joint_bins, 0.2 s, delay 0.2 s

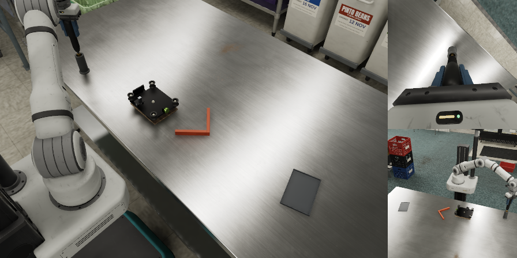R joints -58 51 56 0 73 18, 432 592 201, 0 0 -100, -64 77 0, 34. Torso joints 460. Base. Camera -43 -594 923, 47 46 -75, 70 -72 -1

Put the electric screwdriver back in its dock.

128 129 129 128 126 128 1 128 128 128 128
